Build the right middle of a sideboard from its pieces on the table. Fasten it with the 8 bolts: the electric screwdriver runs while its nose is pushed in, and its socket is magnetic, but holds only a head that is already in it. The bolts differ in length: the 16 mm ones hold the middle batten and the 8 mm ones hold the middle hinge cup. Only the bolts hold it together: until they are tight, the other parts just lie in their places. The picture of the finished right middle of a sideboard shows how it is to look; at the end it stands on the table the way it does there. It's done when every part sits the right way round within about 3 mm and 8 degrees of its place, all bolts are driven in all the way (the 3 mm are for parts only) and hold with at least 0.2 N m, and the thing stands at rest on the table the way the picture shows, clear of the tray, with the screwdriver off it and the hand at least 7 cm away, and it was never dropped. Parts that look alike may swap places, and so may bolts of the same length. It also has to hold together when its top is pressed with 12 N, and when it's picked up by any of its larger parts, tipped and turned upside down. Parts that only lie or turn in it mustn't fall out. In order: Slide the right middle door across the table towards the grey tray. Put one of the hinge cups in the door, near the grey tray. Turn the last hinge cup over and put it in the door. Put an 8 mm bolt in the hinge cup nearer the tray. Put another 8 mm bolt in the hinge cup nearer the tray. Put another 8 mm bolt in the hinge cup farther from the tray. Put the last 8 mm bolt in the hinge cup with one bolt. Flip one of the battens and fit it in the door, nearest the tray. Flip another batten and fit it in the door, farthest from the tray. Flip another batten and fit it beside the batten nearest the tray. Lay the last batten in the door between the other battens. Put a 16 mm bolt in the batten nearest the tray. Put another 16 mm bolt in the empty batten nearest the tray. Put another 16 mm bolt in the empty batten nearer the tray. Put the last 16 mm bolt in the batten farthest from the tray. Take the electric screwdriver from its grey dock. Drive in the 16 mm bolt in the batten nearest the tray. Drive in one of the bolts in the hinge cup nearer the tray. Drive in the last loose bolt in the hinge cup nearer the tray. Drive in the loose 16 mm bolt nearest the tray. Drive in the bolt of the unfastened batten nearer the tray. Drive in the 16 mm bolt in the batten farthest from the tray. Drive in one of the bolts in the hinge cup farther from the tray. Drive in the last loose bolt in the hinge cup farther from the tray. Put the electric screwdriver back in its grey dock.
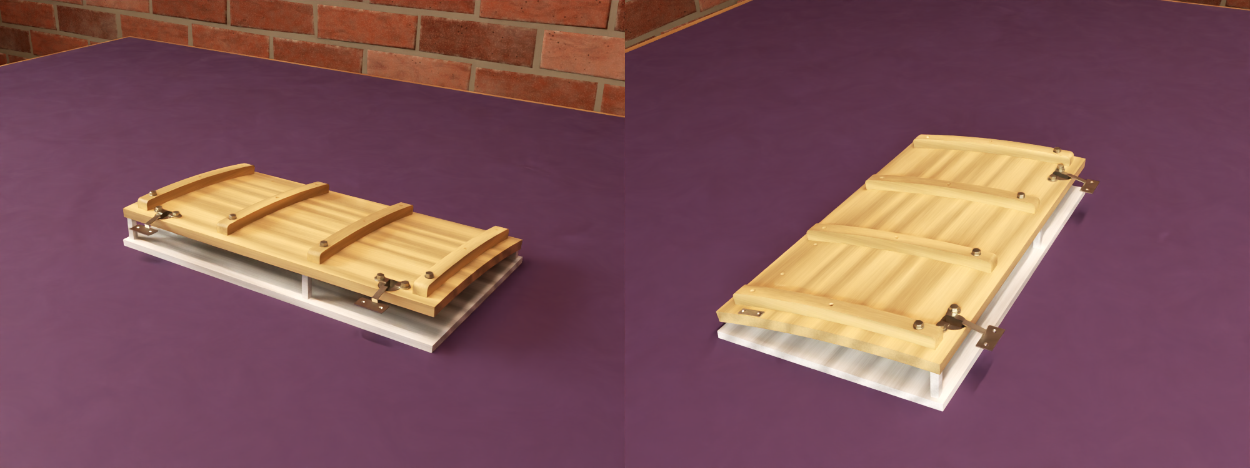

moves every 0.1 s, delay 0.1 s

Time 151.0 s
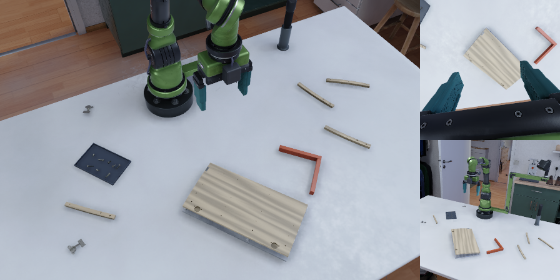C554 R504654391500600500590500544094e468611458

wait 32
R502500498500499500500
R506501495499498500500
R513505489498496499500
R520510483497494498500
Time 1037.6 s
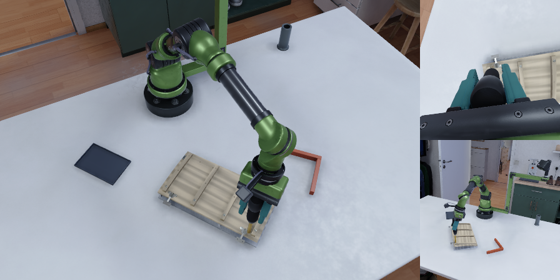C554 R521699341485596475412499547038e488635420

hold
hold
R500504501
R499503501
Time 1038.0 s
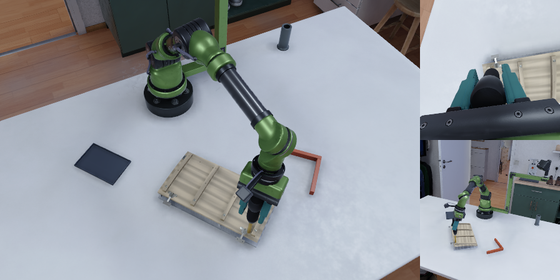C554 R521699341485596475412499547038e488635420

R498501501499500498500
R495501503498500496500
R491502505497500493500
R488503506495501490500
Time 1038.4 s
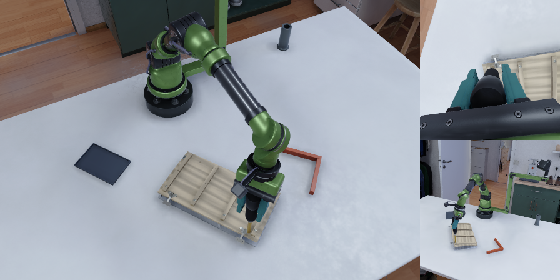C554 R519699342492596472412506547038e483630423

R487504507495501489500
R487504508495500490500
R487505508495500490500
R487506508496500490500
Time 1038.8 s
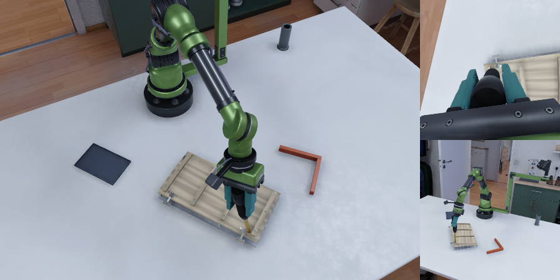C554 R513699345509592462415527546039e473621431

R487507507496500491500
R490506506497500493500
R494504504499500497500
hold
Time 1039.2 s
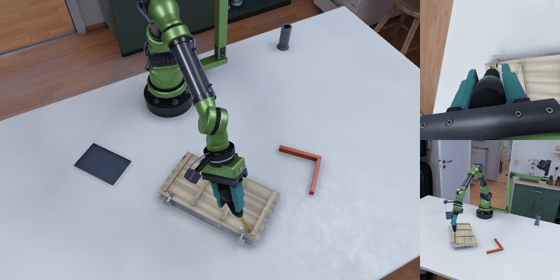C554 R509701347520588456420540544039e467618436

R499502501501500501500
R499500501
R499499501
R499497501
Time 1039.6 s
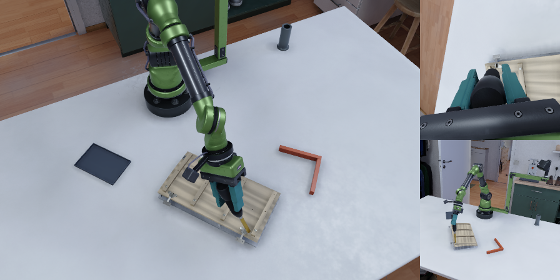C554 R509700347520588456420540544039e467618436

R500495501
R501494500
hold
hold
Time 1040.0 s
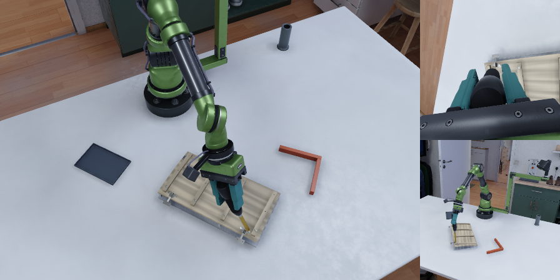C554 R509699348519588457419539544039e467618437

hold
hold
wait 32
R501498500500500501500
R502495500501500503500
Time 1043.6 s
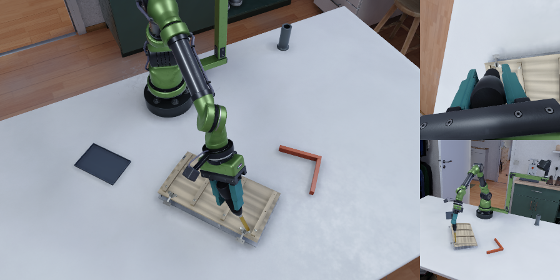C554 R509699347519588457419539544039e467618437

R506492500504500506500
R511491499507500512500
R515491499508500516500
R515493498508500518500
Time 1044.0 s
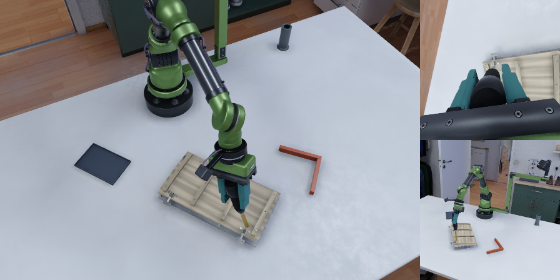C554 R513695347503594466414520547039e474621432

R513497498507500516500
R510500499505500511500
R506501499502500506500
hold
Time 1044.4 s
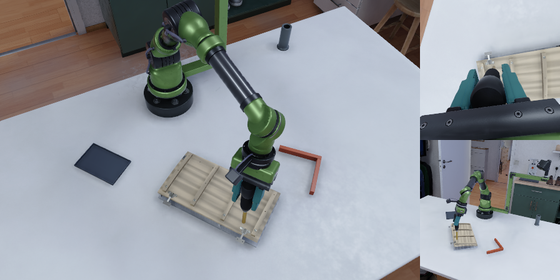C554 R518695346486595473412500548039e483628426

hold
hold
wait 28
R499500498
R497500494
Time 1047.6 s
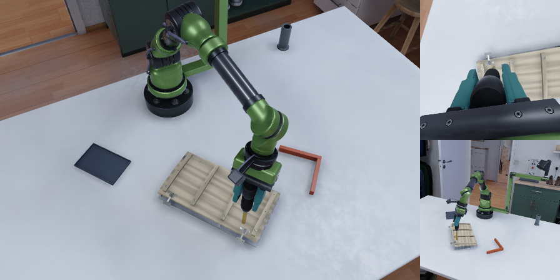C554 R518695346486595473412500548039e483628425

R496501493
R497501494
R498501496
hold
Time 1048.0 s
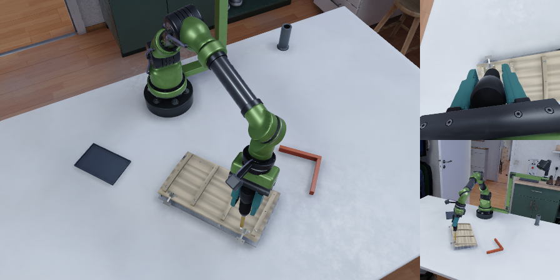C554 R516696344486595473412500548039e483629424

R500500500
R500501500
R500502500
R500502500
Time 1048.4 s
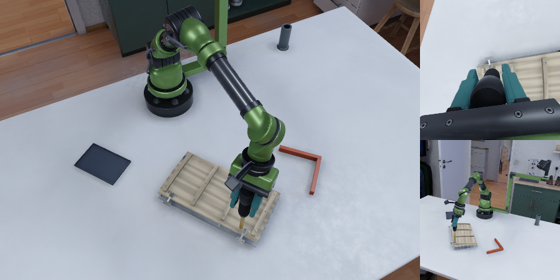C554 R516696343486595473412500548039e483629423

R501501501
hold
R502500501
R503500502501500500500
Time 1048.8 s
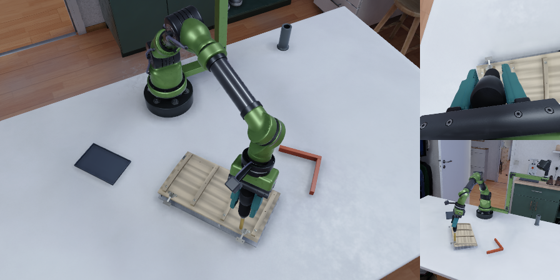C554 R516697343485595473412500548039e483629424

hold
R499500502
R498499501
R498500499
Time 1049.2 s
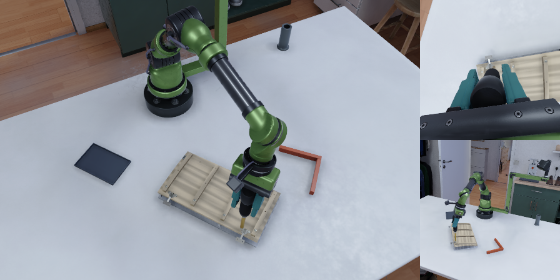C554 R517697344486595473412500548039e483629424

R498500498
R499500497
R501500498
R502499499
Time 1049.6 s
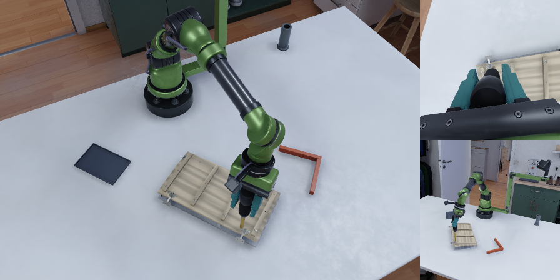C554 R516697343486596474412500548039e483630423

R502498501
R501499502
hold
R499499501
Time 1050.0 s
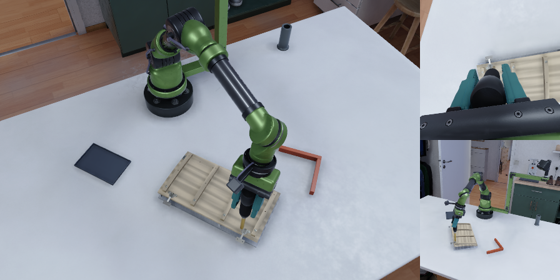C554 R517697344485595473412500548039e484630423

R499499500
hold
hold
hold
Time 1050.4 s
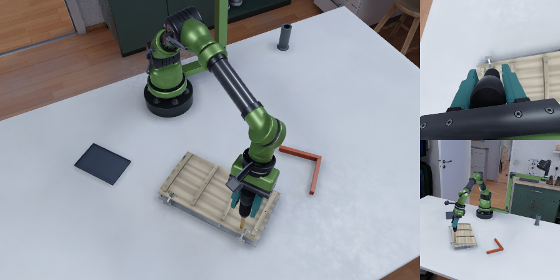C554 R517697344486595474412500548039e483630423

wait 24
R500502500
R500505500
R500507501
R500508501
hold
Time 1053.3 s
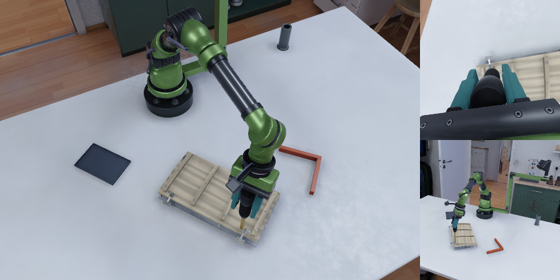C554 R517698344486595473412500548039e483630423

R500507500
hold
hold
R500507501
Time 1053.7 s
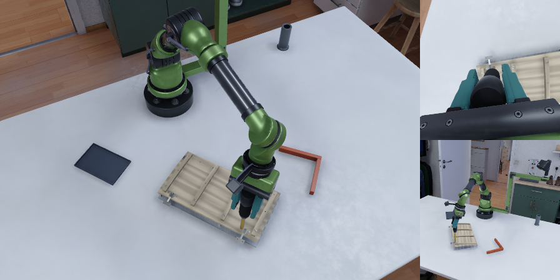C554 R517698343486595474412500548039e484630423

hold
hold
R500507500
hold
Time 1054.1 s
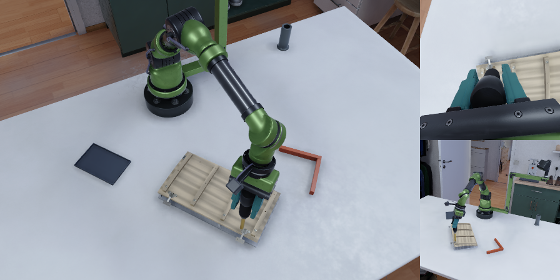C554 R517699343485595474412500548039e484630423

R500508501
hold
hold
R500507500
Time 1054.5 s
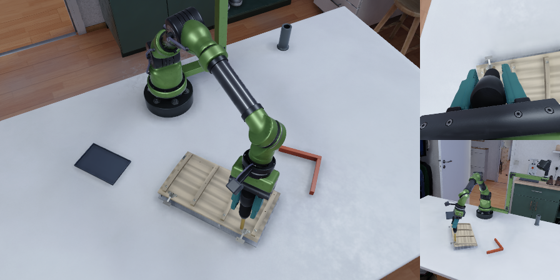C554 R517699344485595473412500548039e484630423

hold
hold
hold
R500507501
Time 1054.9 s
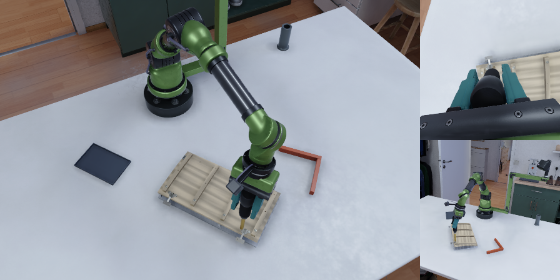C554 R517699343485595474412500548039e484630423

hold
hold
R500507500
hold
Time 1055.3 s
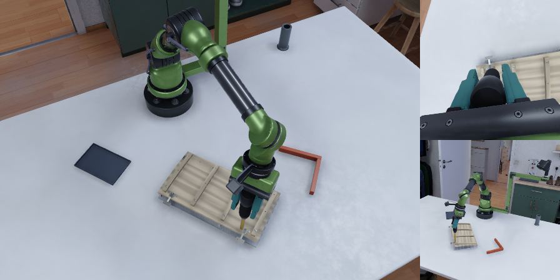C554 R517699343485595474412500548039e484630423

hold
R500507501
hold
hold
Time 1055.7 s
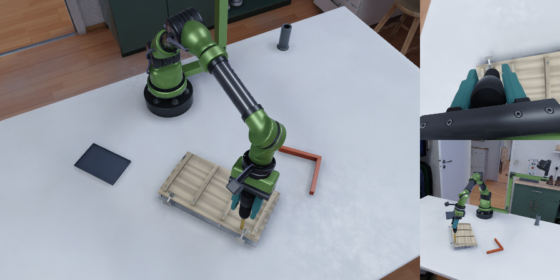C554 R517699344485595473412500548039e484630423

R500508500
hold
hold
R499507501
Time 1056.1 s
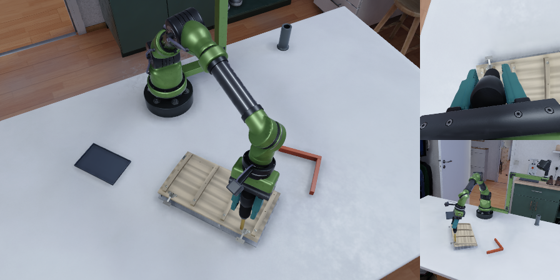C554 R517699343486595474412500547039e484630423

hold
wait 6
R500505500
R499503501500500499500
R498501502499500498500
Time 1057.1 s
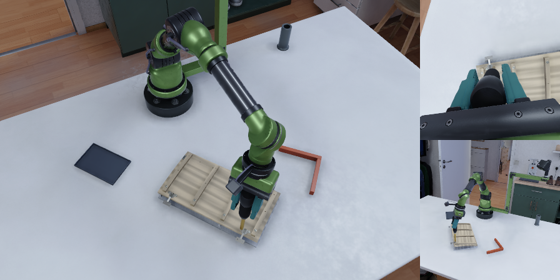C554 R517699344486595473412501548039e483630423

R494502503498500496500
R490503505496500492500
R487504507495501489500
R486505508495502489500
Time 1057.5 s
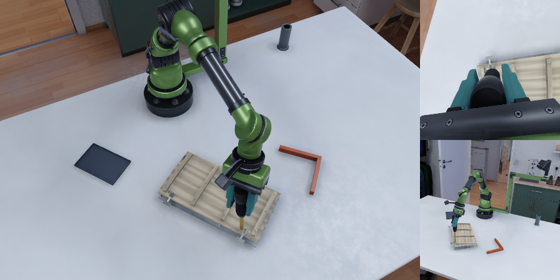C554 R513699345498594467413514547039e476623429

R487505508495501490500
R486507508496501489500
R486507508496500490500
R488508508496500491500
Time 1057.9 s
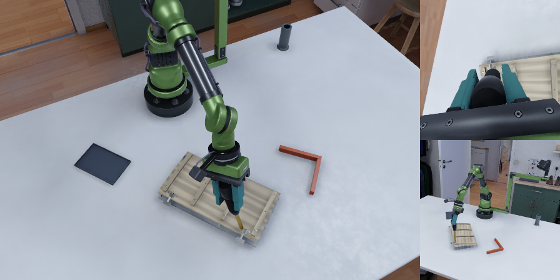C554 R507700348514590458417534544039e468618437

R491507506497501494500
R495505504499500497500
R497503503
R499502502
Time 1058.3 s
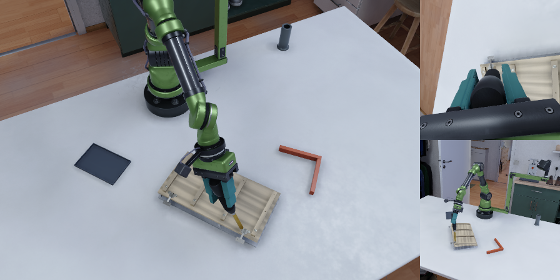C554 R505701350520586454420542543039e464616440

R499501501
R499500501
R499498501
R500496501
R501495501
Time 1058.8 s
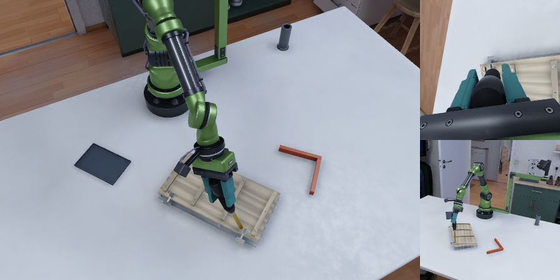C554 R504700350520587455420540543039e465616440

hold
hold
hold
hold
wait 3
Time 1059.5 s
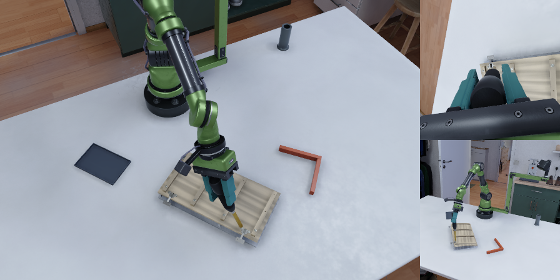C554 R505699350519587455419540543039e465616440

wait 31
R501496502500501499500
R502491505500503499500
R506485512500506500500
R511480519500509500500
R514477529500513500500
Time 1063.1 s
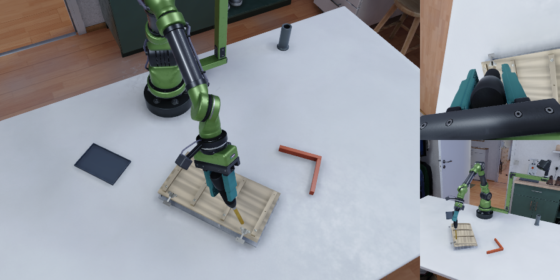C554 R507695354517587454423541549039e466613446

R517477537500517500500
R519480541500519501500
R520483544501520501500
R521486545501521501500
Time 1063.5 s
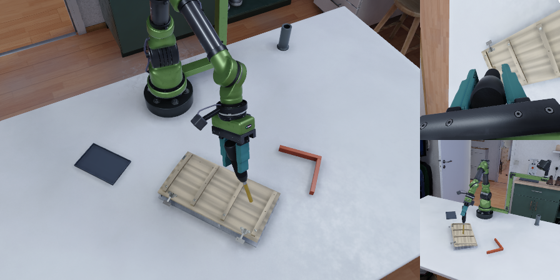C554 R514685371504587451438540567039e468611459

R521489545501522501500
R520491546501522502500
R520492548502522503500
R520493549504522504500
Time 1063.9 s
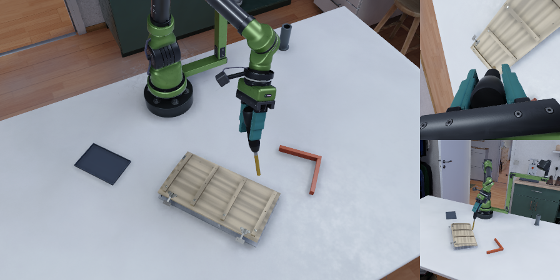C554 R523680391485587454462538584039e471611461

R521493549505522504500
R521494550505522504500
R520494550505523504500
R521494550505523504500
